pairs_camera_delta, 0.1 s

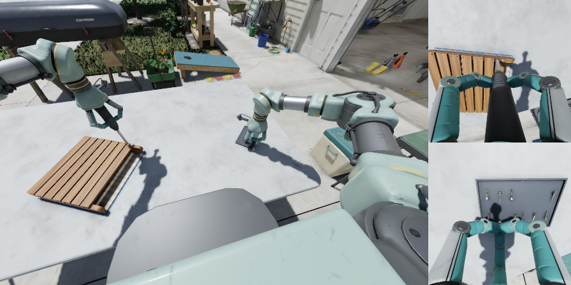R 200 -14 743, 0 63 77, 85 -41 33, 0, tips 0 -7 133, 7 4 133, -6 4 132. L -419 -84 579, 6 62 78, 90 -36 23, 28, tips 0 22 132, 19 -10 132, -19 -11 132. Base. Head -15 50. Camera 1357, 0 -63 -77

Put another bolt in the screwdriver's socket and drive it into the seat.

R: position x=+0 y=+0 z=+0 thumb thumb_x=+0 thumb_y=+4 thumb_z=-2 index index_x=-5 index_y=-5 index_z=-5 middle middle_x=+3 middle_y=-2 middle_z=-2 | L: position x=+1 y=+1 z=+0 grip=-15 thumb thumb_x=+0 thumb_y=-15 thumb_z=-10 index index_x=-20 index_y=+10 index_z=-17 middle middle_x=+19 middle_y=+12 middle_z=-17 | base forward=+0 left=+0 turn_left=+0.0 | head pan=+0.1 tilt=+0.0
